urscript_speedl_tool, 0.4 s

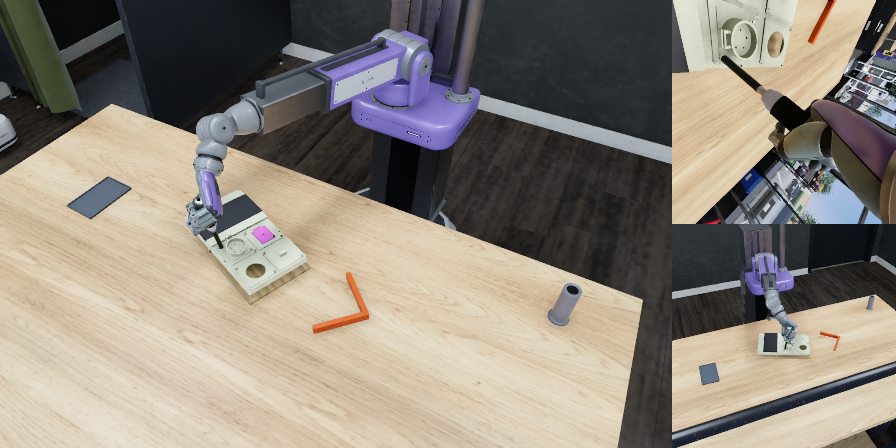R -324 839 814, -72 45 -53, 69 42 -58, 0, tips 36 65 102, 19 31 74, 5 29 74, -8 26 70, -18 29 64. Base. Camera 1021, 1 71 71, 100 -1 0

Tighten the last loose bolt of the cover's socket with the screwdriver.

speedl(in_tool([0.003, -0.001, -0.004, 0.00, 0.00, 0.00]), a=5)
rq_move(255)
set_thumb([0.001, 0.003, -0.001])
set_index([0.000, 0.000, 0.000])
set_middle([0.000, 0.000, 0.000])
set_ring([0.000, 0.000, 0.000])
set_little([0.000, 0.000, 0.000])
set_base([0.000, 0.000, 0.000])
